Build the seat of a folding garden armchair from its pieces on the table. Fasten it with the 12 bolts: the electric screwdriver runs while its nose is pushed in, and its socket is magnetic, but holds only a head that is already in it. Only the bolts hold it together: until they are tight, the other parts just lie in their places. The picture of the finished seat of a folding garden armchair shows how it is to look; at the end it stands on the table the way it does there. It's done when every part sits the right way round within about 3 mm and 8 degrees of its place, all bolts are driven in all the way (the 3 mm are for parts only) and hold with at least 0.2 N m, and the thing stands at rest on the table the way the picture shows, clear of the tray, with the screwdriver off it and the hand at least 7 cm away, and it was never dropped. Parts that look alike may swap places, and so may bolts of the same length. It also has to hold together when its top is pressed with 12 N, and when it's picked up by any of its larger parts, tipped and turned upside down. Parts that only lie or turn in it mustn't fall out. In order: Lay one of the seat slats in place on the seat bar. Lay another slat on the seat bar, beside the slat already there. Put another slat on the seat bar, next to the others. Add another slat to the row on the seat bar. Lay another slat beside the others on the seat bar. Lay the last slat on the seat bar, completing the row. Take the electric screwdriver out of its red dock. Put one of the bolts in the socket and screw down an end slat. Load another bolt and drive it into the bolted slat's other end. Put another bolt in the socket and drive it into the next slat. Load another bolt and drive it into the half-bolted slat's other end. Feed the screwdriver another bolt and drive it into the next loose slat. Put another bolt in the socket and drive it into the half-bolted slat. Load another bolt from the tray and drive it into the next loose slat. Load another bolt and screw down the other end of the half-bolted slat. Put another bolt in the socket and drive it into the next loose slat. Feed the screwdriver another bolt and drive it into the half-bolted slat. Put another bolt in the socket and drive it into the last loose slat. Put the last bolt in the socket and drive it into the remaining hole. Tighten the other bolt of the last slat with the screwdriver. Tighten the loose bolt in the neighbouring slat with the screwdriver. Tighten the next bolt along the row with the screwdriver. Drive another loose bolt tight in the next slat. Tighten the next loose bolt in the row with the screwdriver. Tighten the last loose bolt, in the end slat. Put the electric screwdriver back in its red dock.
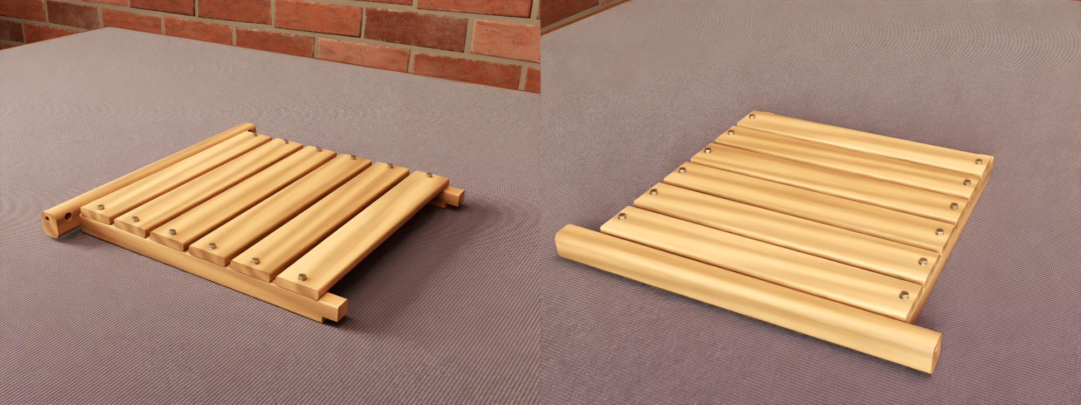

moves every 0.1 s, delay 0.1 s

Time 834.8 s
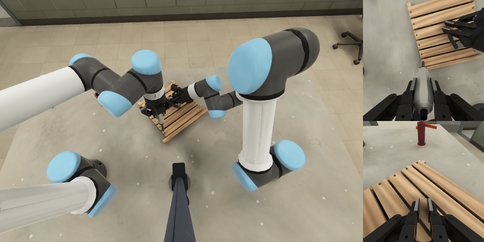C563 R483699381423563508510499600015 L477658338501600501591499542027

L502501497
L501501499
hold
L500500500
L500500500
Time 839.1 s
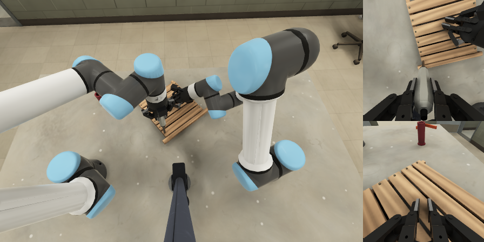C563 R483699381423563508510499600015 L479659336501600500591499541027

L499501502
L499501501
hold
L500501500
hold
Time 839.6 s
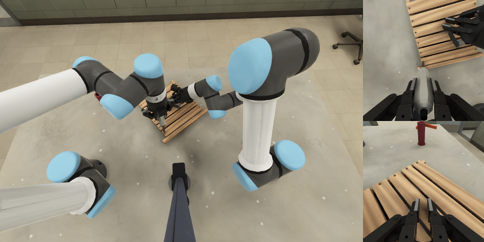C563 R483699381423563508510499600015 L478660337501600500591499541027

L500501500
hold
L500501500
hold
L500502500
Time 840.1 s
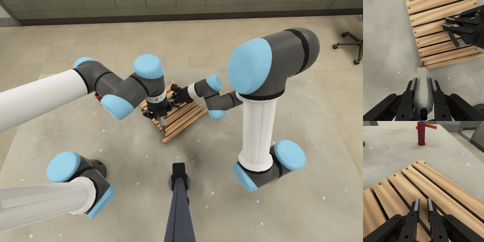C563 R483699381423563508510499600015 L478660337501600500591499541027

hold
L499503500
hold
L500503500
L500504500
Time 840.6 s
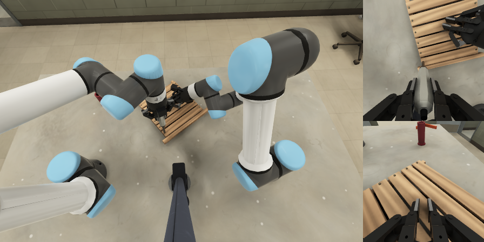C563 R483699381423563508510499600015 L478661337501600500591499542027

hold
L500504499
hold
L499504500
hold
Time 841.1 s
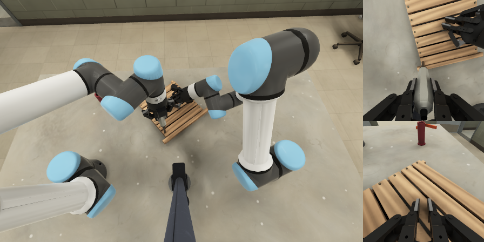C563 R483699381423563508510499600015 L479661337502600500591498542027

hold
hold
L500503500
hold
hold
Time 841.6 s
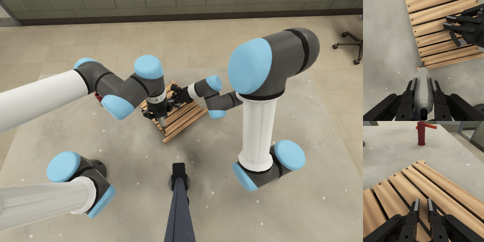C563 R483699381423563508510499600015 L478662337501600499591499542027

L499503500
hold
hold
L500503501
hold
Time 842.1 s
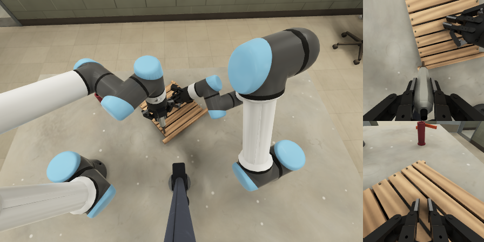C563 R483699381423563508510499600015 L478662337501600500591499542027

hold
hold
hold
hold
hold
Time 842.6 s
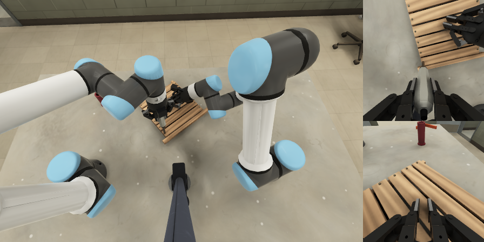C563 R483699381423563508510499600015 L478662337501600499591499542027

L500503500
hold
L499503501
L499503501
hold
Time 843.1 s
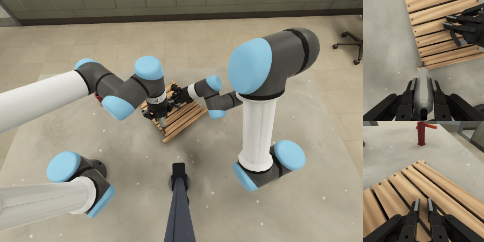C563 R483699381423563508510499600015 L478662337501600499591499542027

L500503500
hold
L500503500
hold
hold
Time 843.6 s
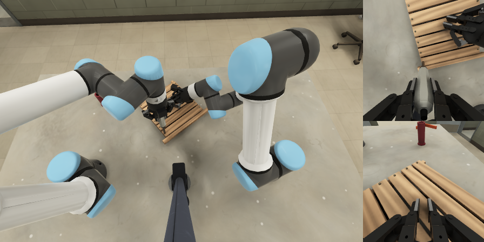C563 R483699381423563508510499600015 L478662337501600499591499542027

hold
hold
hold
hold
hold
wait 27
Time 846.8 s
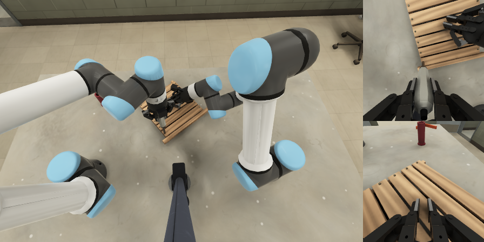C563 R483699381423563508510499600015 L478662337501600500591499542027

hold
hold
hold
hold
hold
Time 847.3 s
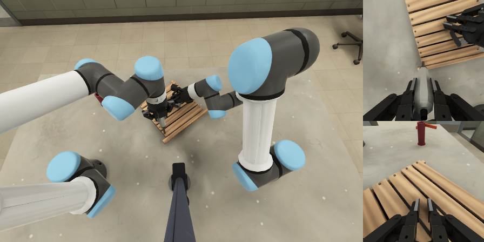C563 R483699381423563508510499600015 L478662337501600500591499542027

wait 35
L499501500
L499499500
L500495500
L499490501
L496483503
L492479505
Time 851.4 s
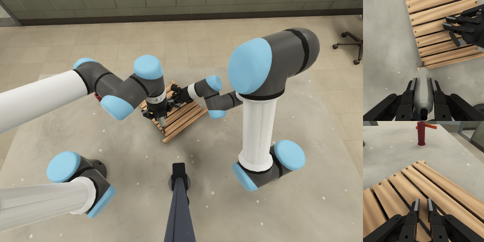C563 R483699381423563508510499600015 L478661337501600500591499542027

R500503500 L483480510
R500500500 L473480516
R500492500 L464483520
R500483500 L459486523
R502476500 L457488524
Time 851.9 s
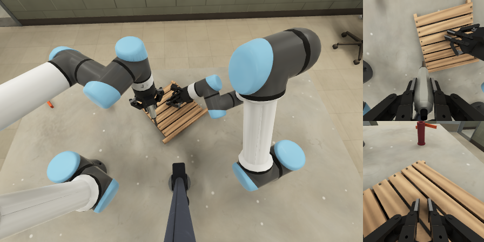C563 R483698381423564508510499600015 L467650344502600500591498541027

R505471501501499498500 L456489524
R513468501505496496500 L456490524
R521466501510494493500 L456490524
R530467501515491488500 L457491524
R538468502519487485540 L456491525
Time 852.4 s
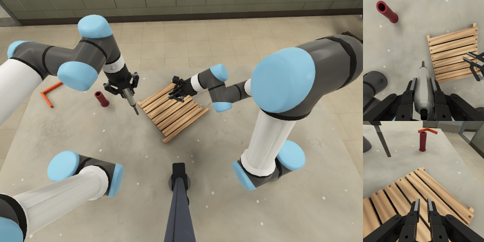C563 R489682381426567510505491599015 L443644357502600500591498541027

R543471502520484482540 L456492525
R545474502519483481540 L456492524
R546477502517481480519 L457493523
R547478503515479479500 L456493524
R547480502512478479500 L457494524
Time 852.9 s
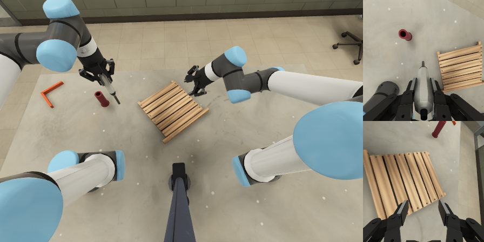C563 R512667382446582517469461587061 L420640371502600500591498541027

R548482502510477480500 L456495524
R550484502508476480500 L458497524
R552485502506475480500 L460500523
R551487502503474481500 L468506518
R551489503501474482500 L477512513
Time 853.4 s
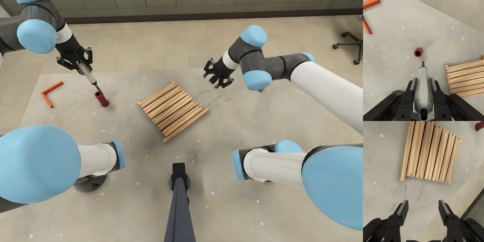C563 R538658382470594515424467555060 L397638384502600500591499542027

R552492503499473483500 L488519507
R552496502497472484500 L495523503
R549502502496475486500 L499526501
R544507503496479488500 L501528500
R533510502496485492500 L501528500
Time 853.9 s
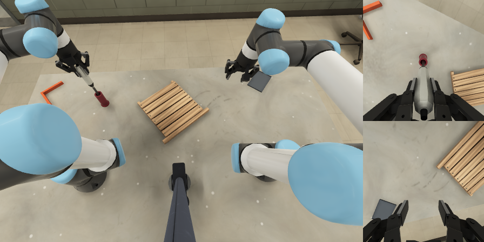C563 R566655383492600505401492511060 L390649388501600500591499542027

R521509501497492495500 L500526500
R511506501499497497500 L500522500
L501515500
L501509500
L500506500
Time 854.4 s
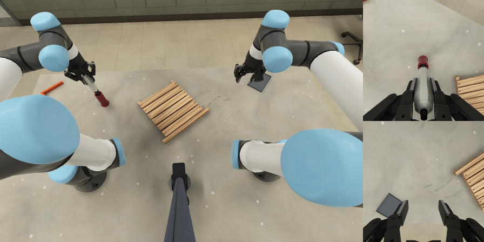C563 R576658383499600501400499496060 L390662388501600500591499542027

L500503500
L500501500
hold
hold
hold
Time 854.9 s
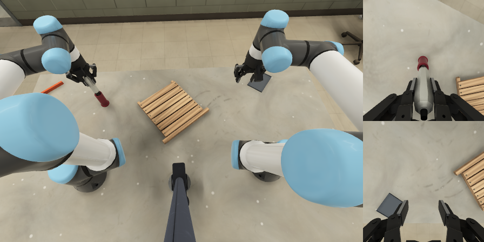C563 R576658383500600501400500497060 L390664388501600500591499542027

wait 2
L500500500
L500502500
L500503500
L500503500
L500503500
L500504499
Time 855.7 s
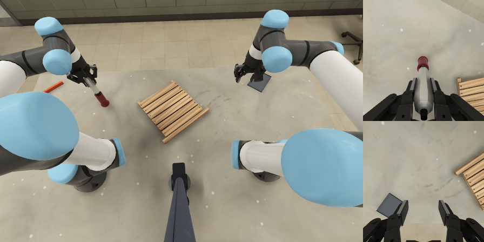C563 R576658383500600501400500497060 L390666388501600500591499542027

L500504499
L500503500
L500502500
hold
hold
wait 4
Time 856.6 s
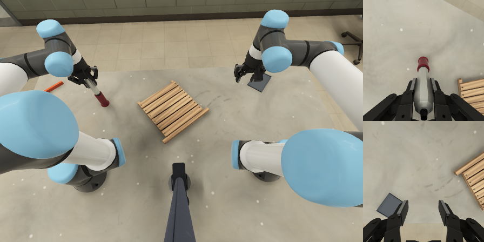C563 R576658383500600501400500497060 L390667388501600500591499542027

hold
hold
L501501500500501500534
hold
L500501500
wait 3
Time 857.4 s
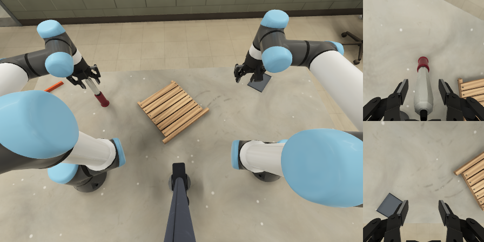C563 R576658383500600501400500497060 L390668388501600500591499541061

L500498500
L501493500
L501485500
L500474500
L500466500
L500463501
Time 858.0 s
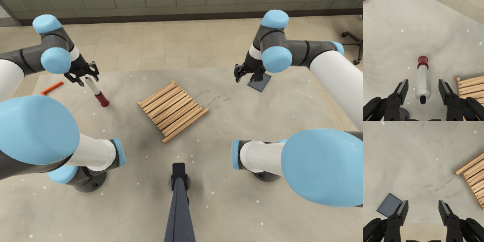C563 R576658383500600501400500497060 L391661387501600500591499541061

L500465501
L499472500
L500481500
L500491500
hold
